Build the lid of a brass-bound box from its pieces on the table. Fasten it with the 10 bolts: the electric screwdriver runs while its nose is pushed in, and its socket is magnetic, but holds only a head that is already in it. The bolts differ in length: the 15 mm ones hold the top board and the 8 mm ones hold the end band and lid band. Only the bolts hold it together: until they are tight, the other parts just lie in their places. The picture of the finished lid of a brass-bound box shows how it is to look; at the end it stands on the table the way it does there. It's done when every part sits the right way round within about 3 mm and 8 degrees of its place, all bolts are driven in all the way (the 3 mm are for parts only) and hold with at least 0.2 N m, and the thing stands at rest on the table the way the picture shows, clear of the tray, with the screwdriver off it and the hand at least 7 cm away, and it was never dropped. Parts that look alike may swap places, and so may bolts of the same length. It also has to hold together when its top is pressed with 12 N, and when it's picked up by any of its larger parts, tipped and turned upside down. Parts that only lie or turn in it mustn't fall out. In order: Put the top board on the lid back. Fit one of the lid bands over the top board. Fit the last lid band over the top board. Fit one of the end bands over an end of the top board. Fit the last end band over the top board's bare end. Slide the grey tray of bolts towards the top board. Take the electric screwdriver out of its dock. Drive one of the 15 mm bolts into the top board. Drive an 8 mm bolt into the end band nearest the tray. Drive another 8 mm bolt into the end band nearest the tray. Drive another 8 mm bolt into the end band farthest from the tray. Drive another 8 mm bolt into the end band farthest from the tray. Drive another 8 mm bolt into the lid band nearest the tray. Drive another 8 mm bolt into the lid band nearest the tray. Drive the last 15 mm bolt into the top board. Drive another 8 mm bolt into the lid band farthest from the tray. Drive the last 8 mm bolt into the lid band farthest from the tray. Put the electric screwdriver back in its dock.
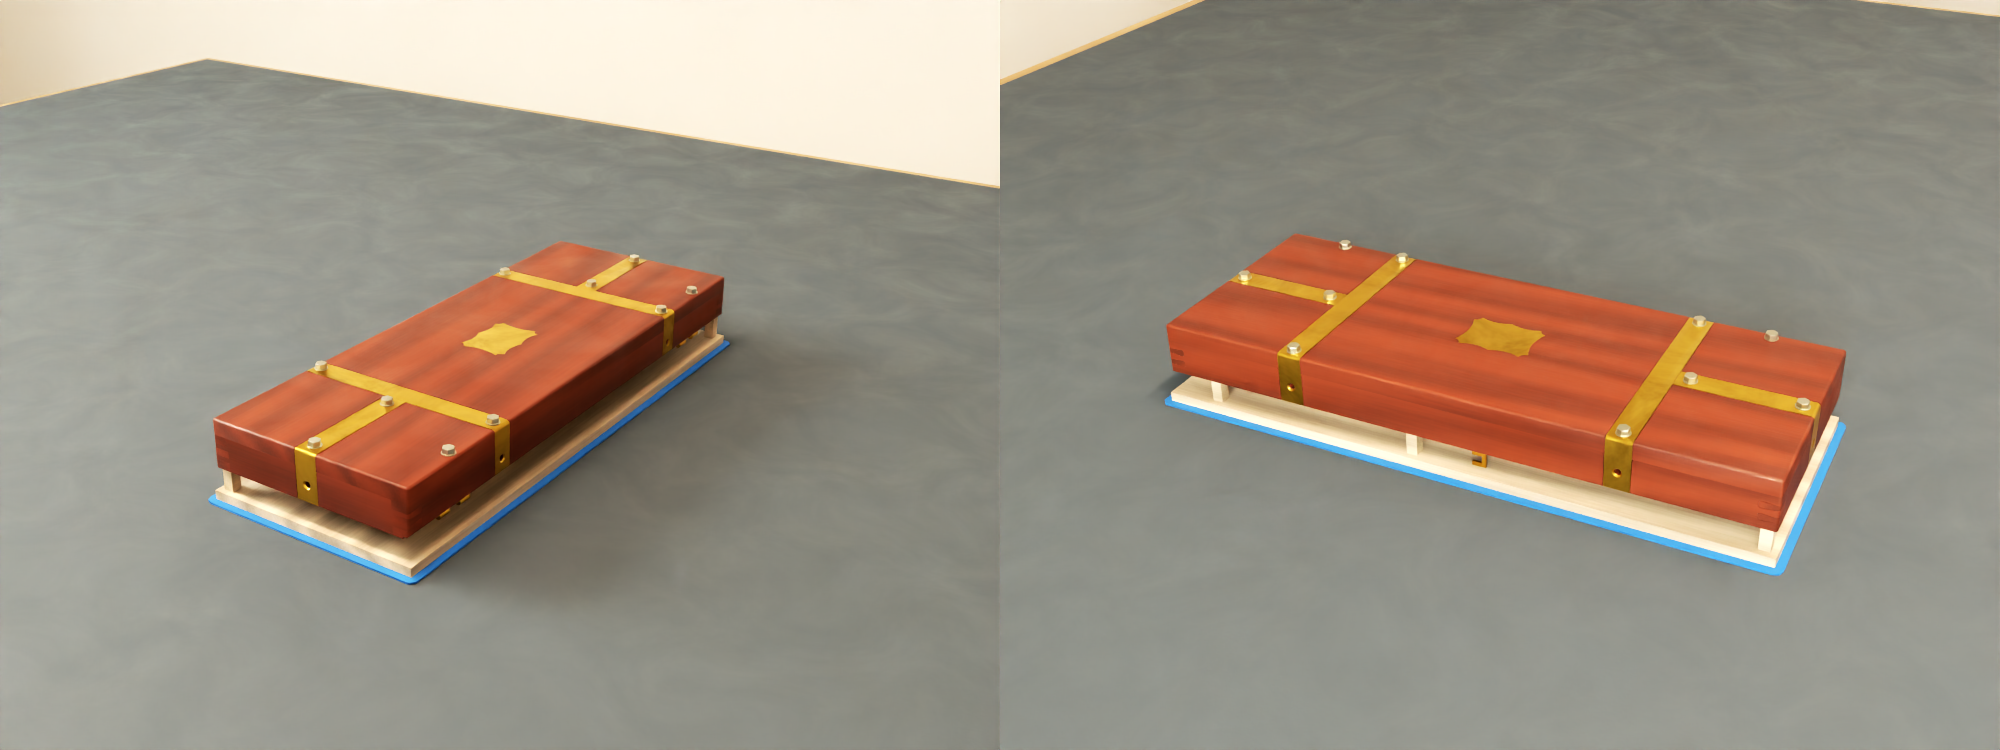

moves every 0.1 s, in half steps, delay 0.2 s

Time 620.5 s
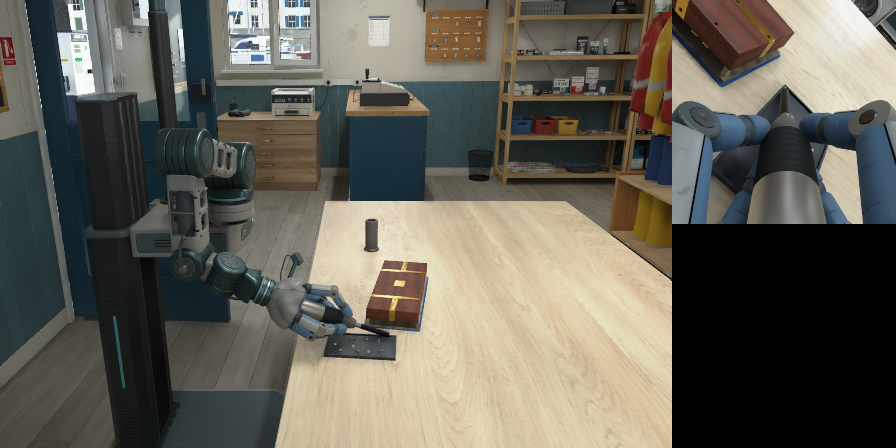C516 R500635531590544504502504400025t500473656i529500657m500517657r484500657e426543532

Ri453496464m502466476r533496477
Ri453496464m502466476r533496477
Ri453496464m502466476r533496477
Ri453496464m502466476r533495477
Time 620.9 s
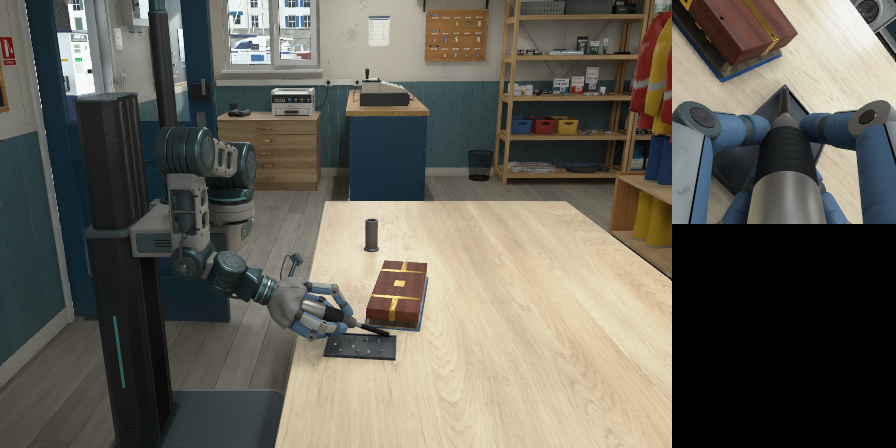C516 R500634531589545504504500400025t500473656i529500657m500517657r484500657e426543532

Ri453496464m502466476r533495477
Ri453496464m502466476r533495477
Ri453496464m502466476r533495477
R500500500i453496464m502466476r533495477
R494498500i453496464m502466476r533495477
R489496500i453496464m502466476r533495477
R482494498i453496464m502466476r533495477
R473492498i453496464m502466476r533495477
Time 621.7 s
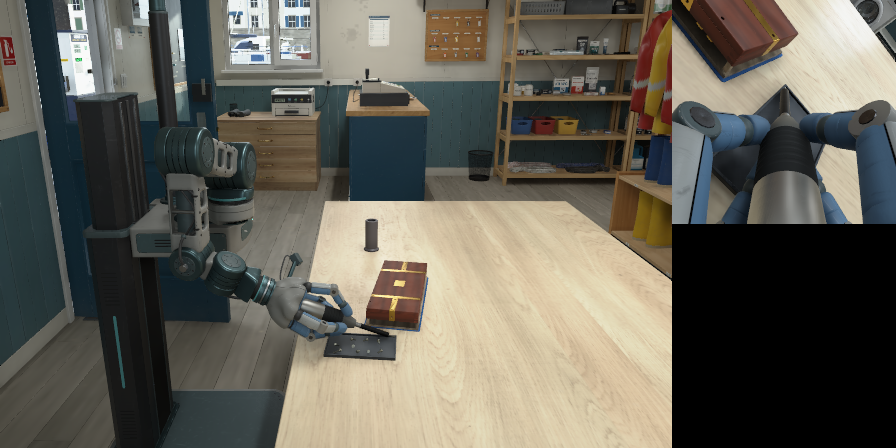C516 R500634531589545504504500400025t500473656i529500657m500517657r484500657e425542532

R469494496i453496464m502466476r533495477
R469496496i453496464m502466476r533495477
R482496498i453496464m502466476r533495477
Ri453496464m502466476r533495477
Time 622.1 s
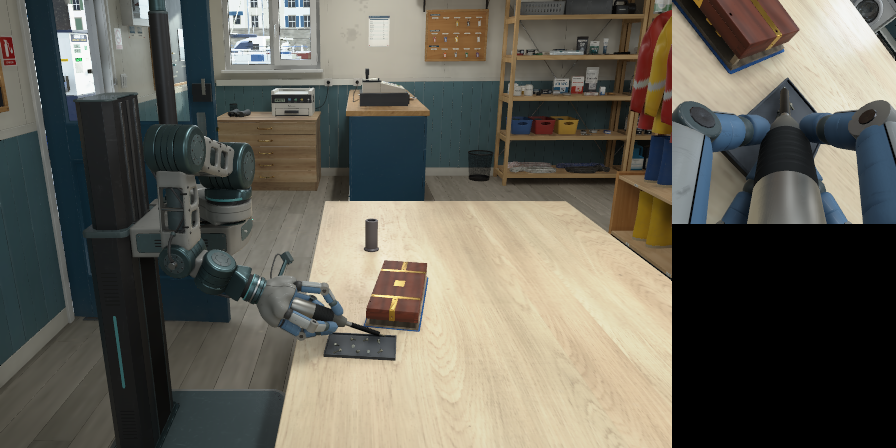C516 R494633530589545504504501400025t500473656i529500657m500517657r484500657e419541532

R500498500i453496464m502466476r533495477
Ri453496464m502466476r533495477
Ri453496464m502466476r533495477
Ri453496464m502466476r533495477
Ri453496464m502466476r533495477
